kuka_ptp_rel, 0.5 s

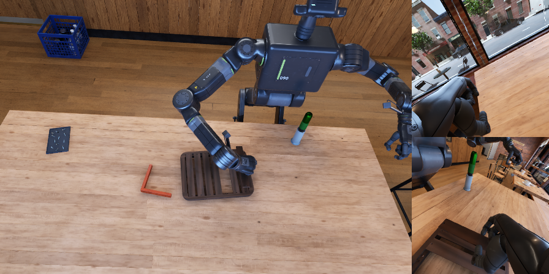R joints 52 48 -56 91 104 -86 -57, 385 -202 835, -29 -3 -96, -11 99 0, 13, tips 17 28 106, 17 67 107, 6 45 63, -10 43 56, -22 42 51. L joints -34 54 44 131 65 -53 18, 371 395 954, 31 -20 -93, -95 -3 -31, 23, tips 17 -21 107, 16 -73 107, 7 -44 74, -10 -40 66, -21 -39 60. Torso joints 283. Base. Camera 1037 -403 1881, -61 3 -79, -2 100 6

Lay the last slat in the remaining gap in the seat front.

R: PTP_REL {A1 -2.20, A2 3.14, A3 1.17, A4 -6.59, A5 1.09, A6 -3.38, A7 -9.74}
R: GRIP(0.0)
